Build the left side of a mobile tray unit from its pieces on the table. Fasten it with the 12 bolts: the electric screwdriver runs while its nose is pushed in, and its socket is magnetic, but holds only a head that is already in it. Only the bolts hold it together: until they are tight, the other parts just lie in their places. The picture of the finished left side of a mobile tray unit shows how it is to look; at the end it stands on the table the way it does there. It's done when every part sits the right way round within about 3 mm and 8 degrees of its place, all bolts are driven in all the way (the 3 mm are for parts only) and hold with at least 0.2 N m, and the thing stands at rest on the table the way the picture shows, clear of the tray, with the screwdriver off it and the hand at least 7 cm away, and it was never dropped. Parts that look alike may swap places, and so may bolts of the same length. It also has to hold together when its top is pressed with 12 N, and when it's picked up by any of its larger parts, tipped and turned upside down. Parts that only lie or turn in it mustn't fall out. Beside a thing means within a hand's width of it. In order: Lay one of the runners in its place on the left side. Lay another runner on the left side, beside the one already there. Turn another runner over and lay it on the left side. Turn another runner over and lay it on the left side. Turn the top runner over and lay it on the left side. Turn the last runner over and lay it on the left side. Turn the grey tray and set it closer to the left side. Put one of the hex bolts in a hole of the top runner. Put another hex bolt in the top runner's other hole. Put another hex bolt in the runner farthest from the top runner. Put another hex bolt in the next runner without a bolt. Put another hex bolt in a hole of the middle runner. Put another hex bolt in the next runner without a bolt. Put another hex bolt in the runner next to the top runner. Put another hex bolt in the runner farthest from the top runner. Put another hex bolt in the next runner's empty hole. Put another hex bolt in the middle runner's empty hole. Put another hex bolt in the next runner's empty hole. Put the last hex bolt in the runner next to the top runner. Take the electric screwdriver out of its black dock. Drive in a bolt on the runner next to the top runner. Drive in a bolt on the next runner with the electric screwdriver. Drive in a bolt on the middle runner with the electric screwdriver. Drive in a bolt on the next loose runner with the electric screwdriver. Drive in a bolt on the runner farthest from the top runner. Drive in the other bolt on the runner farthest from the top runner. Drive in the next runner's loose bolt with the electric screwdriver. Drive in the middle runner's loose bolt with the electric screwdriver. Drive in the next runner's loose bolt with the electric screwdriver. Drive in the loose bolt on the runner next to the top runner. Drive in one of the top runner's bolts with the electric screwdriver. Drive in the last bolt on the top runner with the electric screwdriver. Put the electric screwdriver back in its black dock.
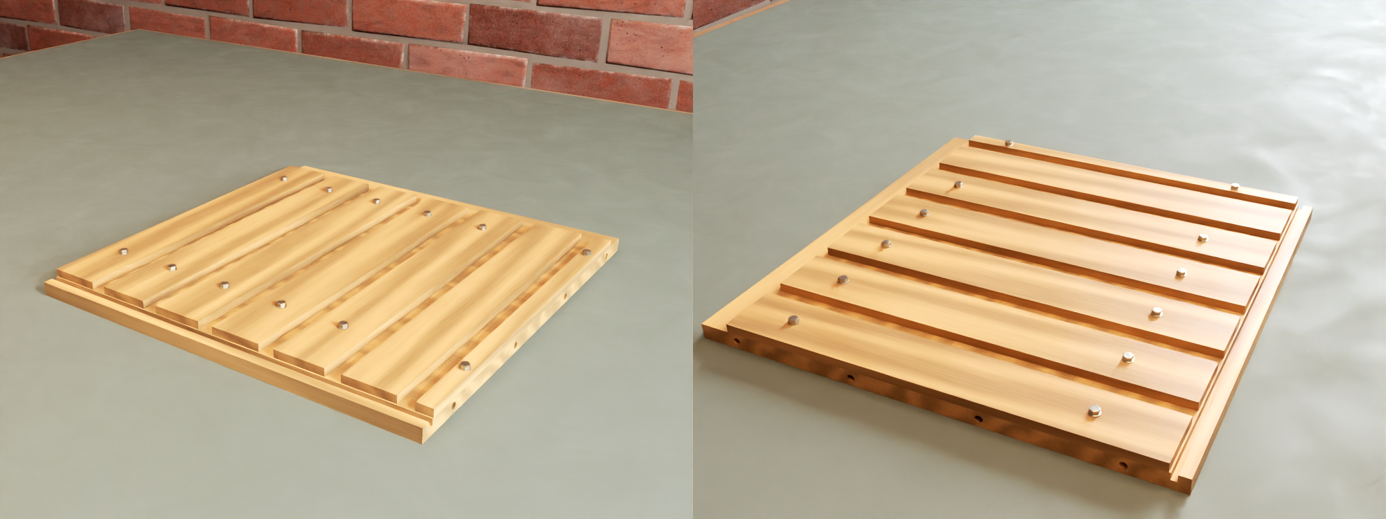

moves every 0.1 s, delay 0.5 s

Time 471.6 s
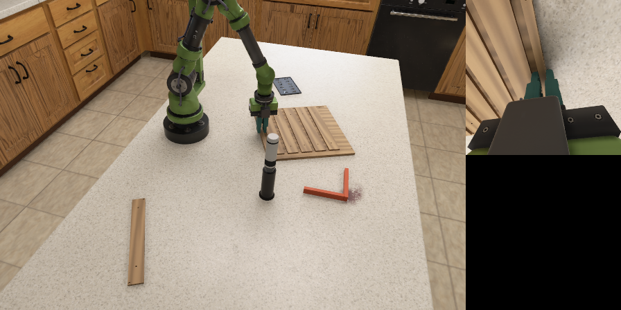C540 R527687501500600500401500488011e485564503

R500502501
R500501500
hold
hold
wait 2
